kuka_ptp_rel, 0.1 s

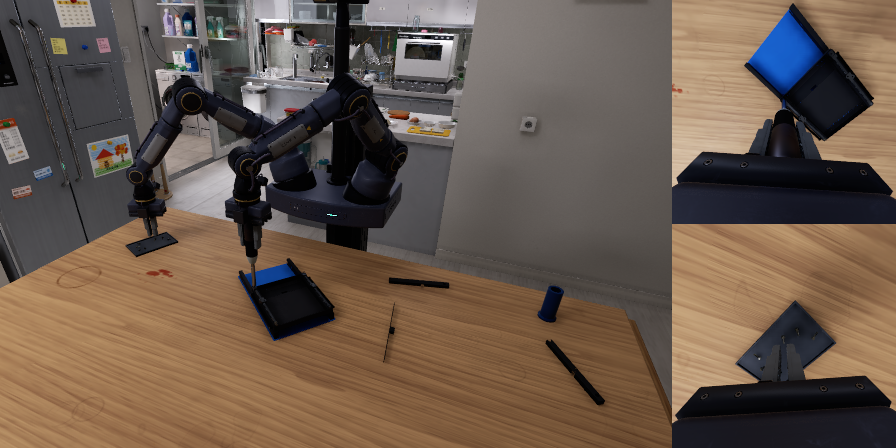R joints 24 50 -36 85 22 38 -87, 393 -544 40, 0 0 -100, -43 90 0, 8. L joints -24 57 5 71 -24 63 40, 533 -34 193, 0 -1 -100, 1 100 -1, 32. Torso joints 552. Base. Camera 1301 503 723, -83 -32 -46, -37 93 3

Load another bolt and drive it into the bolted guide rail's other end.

R: GRIP(9.2)
L: PTP_REL {A1 0.01, A2 0.04, A3 0.00, A4 0.01, A5 -0.01, A6 -0.06, A7 0.01}
L: GRIP(0.1)
